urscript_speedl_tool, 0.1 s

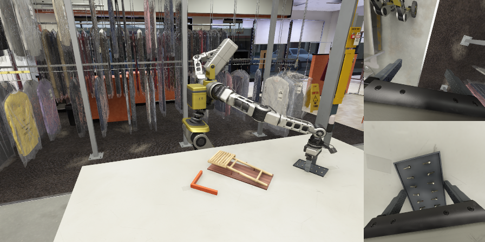R 697 617 956, 1 100 1, -74 1 -67, 96. L 411 214 2033, 0 100 0, -25 0 97, 110. Base. Camera 630, -1 34 94, 100 2 0

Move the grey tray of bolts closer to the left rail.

speedl(in_tool([-0.005, 0.003, -0.066, 0.00, 0.00, 0.00]), a=5) # right
rq_move(56) # right
speedl(in_tool([0.000, 0.000, 0.000, 0.00, 0.00, 0.00]), a=5) # left
rq_move(0) # left
set_base([0.000, 0.000, 0.00])
